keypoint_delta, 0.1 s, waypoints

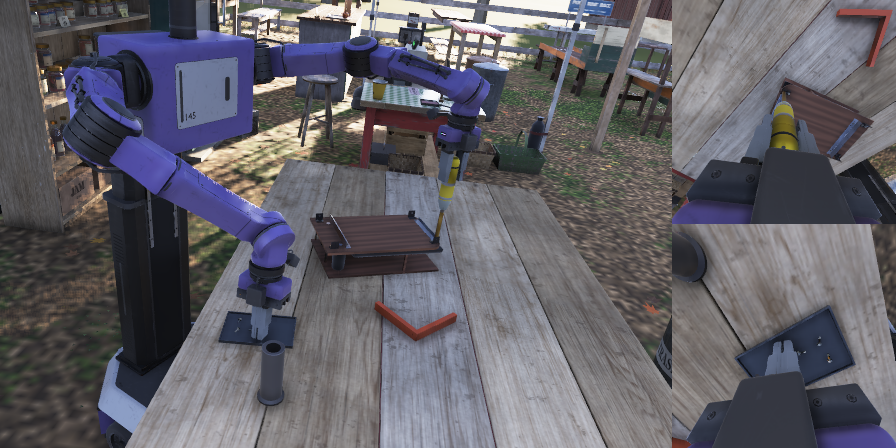R -88 667 825, -4 99 -13, -94 0 35, 2. L 325 424 1171, 0 100 -1, -88 0 -48, 34. Base. Camera 685, 4 45 89, 100 -10 0

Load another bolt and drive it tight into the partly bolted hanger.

R500499501505500496496500499 L500504500529500515471500483 B500500501
